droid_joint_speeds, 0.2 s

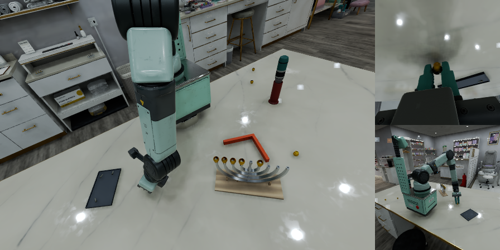R joints 18 60 -12 114 -37 28 -24, 265 -291 786, -43 -30 -85, 58 -82 0, 17. Camera 637 -253 1330, -67 29 -68, 51 84 -15

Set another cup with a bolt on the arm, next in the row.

[0.01, -0.06, 0.01, 0.03, 0.00, 0.03, -0.02, 0.85]
